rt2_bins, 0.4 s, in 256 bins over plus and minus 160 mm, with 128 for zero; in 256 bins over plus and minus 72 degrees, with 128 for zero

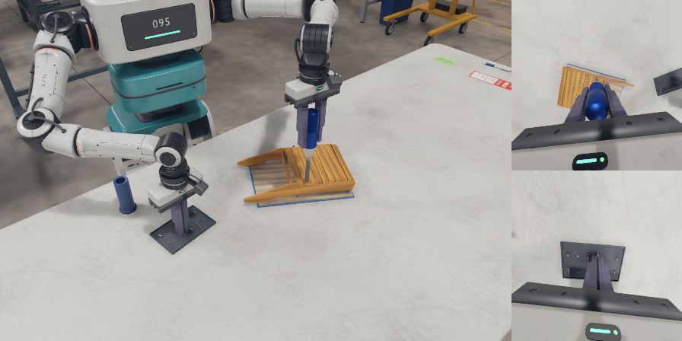R 497 -136 15, -3 -2 -100, 23 -97 1, 2. L 554 212 210, 2 2 -100, 3 -100 -1, 37. Base. Camera 1226 -339 809, -67 39 -63, 51 86 0

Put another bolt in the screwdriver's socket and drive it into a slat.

0 128 128 128 128 128 128 255 127 127 129 128 128 128 201 128 128 128
